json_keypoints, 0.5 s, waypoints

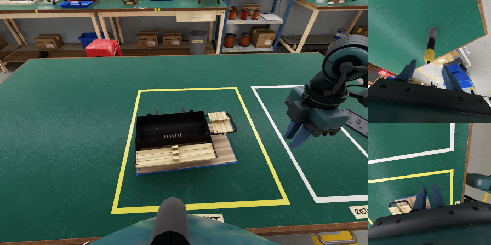R 379 -291 146, 0 1 -100, -100 -9 0, 17. L 411 649 281, 34 25 -91, -59 80 0, 64. Base. Camera 110 -5 490, 70 -4 -71, -6 -100 0
{"right": {"points": [379.0, -291.4, 266.3, 396.9, -289.0, 146.2, 360.2, -292.2, 146.3]}, "left": {"points": [370.4, 619.1, 389.6, 386.4, 683.1, 280.9, 436.4, 615.3, 280.9]}, "base": [0.0, 0.0, 0.000]}

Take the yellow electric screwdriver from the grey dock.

{"right": {"points": [378.9, -291.4, 266.3, 396.9, -289.0, 146.2, 360.2, -292.2, 146.3]}, "left": {"points": [385.8, 631.5, 346.0, 401.8, 695.5, 237.3, 451.8, 627.7, 237.3]}, "base": [0.0, 0.1, 0.000]}
